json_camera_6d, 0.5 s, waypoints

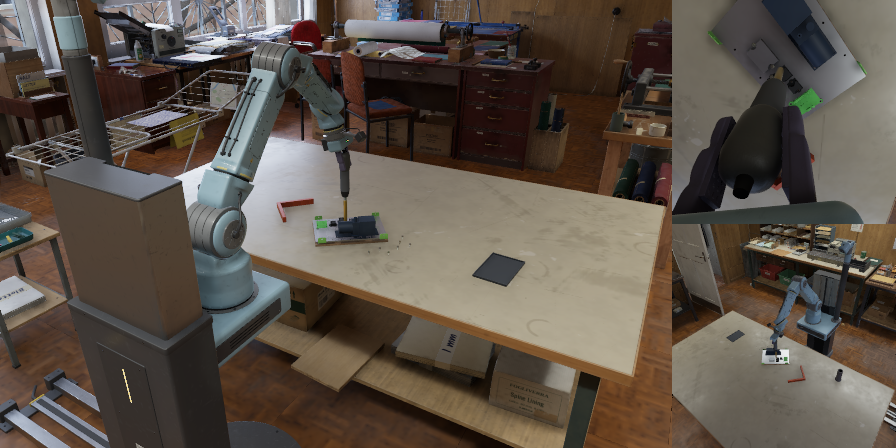R 22 -175 1628, 25 91 33, -38 41 -83, 34. Base. Camera 1543, -2 -90 -44
{"arm": {"position": [0.022, -0.175, 1.628], "rotation": [0.889, -0.085, -0.450, -0.381, 0.409, -0.829], "gripper": 0.034}, "base": [0.000, 0.000, 0.000]}

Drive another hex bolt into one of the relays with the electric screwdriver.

{"arm": {"position": [0.021, -0.206, 1.614], "rotation": [0.889, -0.086, -0.450, -0.380, 0.411, -0.829], "gripper": 0.020}, "base": [0.000, 0.000, 0.000]}
